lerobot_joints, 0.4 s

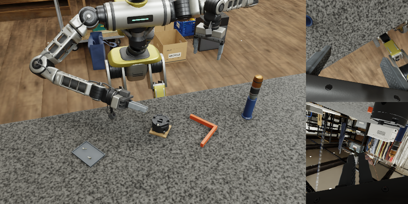R joints 31 54 -61 115 -71 -1 -84, 461 -66 141, 59 80 -11, -74 49 -47, 8. L joints 127 67 -105 129 -67 96 16, 314 249 268, 0 0 -100, -71 -71 0, 96. Torso joints 370. Base. Camera 1242 -236 842, -74 20 -64, 25 97 1
{"right_j1.pos": 31.3, "right_j2.pos": 54.1, "right_j3.pos": -61.0, "right_j4.pos": 114.6, "right_j5.pos": -71.5, "right_j6.pos": -0.5, "right_j7.pos": -83.9, "right_grip.pos": 7, "left_j1.pos": 126.5, "left_j2.pos": 67.2, "left_j3.pos": -105.0, "left_j4.pos": 129.0, "left_j5.pos": -67.5, "left_j6.pos": 95.9, "left_j7.pos": 16.3, "left_grip.pos": 87, "t1.pos": 369.9, "forward.pos": 0.0, "left.pos": 0.0, "turn_left.pos": 0.0}

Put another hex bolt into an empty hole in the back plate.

{"right_j1.pos": 45.2, "right_j2.pos": 48.9, "right_j3.pos": -85.7, "right_j4.pos": 121.6, "right_j5.pos": -42.0, "right_j6.pos": -33.8, "right_j7.pos": -95.7, "right_grip.pos": 0, "left_j1.pos": 126.5, "left_j2.pos": 67.2, "left_j3.pos": -105.0, "left_j4.pos": 129.0, "left_j5.pos": -67.5, "left_j6.pos": 95.9, "left_j7.pos": 16.2, "left_grip.pos": 87, "t1.pos": 369.5, "forward.pos": 0.0, "left.pos": 0.0, "turn_left.pos": 0.0}
